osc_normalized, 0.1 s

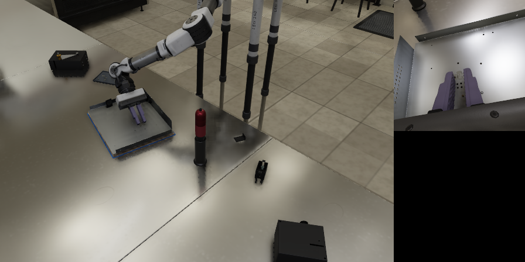R 827 17 32, 34 72 -61, 90 -43 0, 15. Base. Camera 1577 780 856, -64 -42 -64, -55 84 0

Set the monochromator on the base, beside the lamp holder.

[-0.002, -0.009, 0.006, 0.000, 0.000, 0.000, 0.59, 0.000, 0.000, 0.000]
